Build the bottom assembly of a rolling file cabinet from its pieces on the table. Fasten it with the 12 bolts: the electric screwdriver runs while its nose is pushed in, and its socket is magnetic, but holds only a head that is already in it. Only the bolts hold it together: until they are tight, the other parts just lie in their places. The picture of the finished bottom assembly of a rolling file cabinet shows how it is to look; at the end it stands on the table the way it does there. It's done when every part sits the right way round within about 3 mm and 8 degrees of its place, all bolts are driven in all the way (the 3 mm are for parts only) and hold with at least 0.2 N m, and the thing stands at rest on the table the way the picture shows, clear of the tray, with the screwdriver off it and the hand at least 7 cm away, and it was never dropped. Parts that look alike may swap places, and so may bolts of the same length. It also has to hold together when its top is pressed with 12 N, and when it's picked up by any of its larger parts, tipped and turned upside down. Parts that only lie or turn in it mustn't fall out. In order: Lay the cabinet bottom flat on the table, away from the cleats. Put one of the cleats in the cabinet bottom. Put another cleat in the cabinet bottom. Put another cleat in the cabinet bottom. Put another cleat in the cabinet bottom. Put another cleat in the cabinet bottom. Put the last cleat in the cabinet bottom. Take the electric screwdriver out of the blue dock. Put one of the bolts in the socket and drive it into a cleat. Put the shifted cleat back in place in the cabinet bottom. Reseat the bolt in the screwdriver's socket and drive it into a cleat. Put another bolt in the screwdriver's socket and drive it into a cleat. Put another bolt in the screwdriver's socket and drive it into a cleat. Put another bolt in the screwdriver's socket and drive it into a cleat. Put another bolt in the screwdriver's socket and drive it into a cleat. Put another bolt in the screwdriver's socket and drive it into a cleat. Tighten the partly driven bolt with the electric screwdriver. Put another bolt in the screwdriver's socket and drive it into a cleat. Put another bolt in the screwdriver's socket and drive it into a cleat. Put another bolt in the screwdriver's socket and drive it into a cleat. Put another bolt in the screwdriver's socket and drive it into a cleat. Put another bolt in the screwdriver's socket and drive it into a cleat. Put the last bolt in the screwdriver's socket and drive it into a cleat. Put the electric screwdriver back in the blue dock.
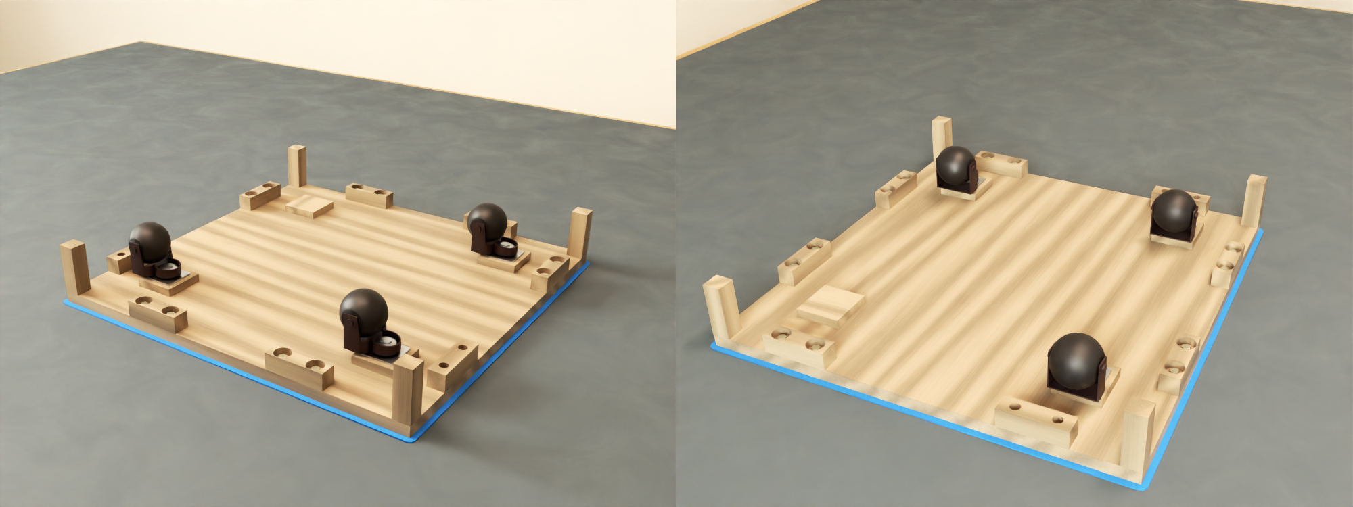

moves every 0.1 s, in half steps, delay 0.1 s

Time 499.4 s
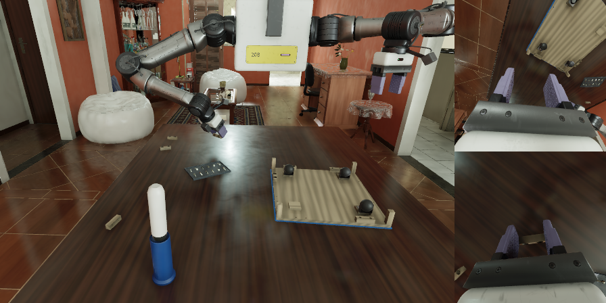C523 R497599539541582540572498430046e404531544 L623540461498600501403498475055e684487512

R576508427474500525500
R575512424474500525500
R571514423474500525500
R571514423475500523500
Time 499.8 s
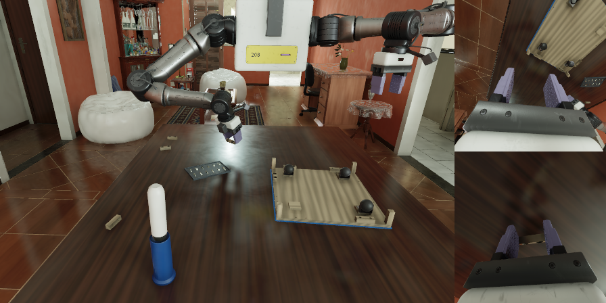C523 R513601523526594524572498430046e418547529 L623540461498600501403498475055e684488512

R570522425475500523500
R572528427475500523500
R565532434475500523500
R559534440478500520500
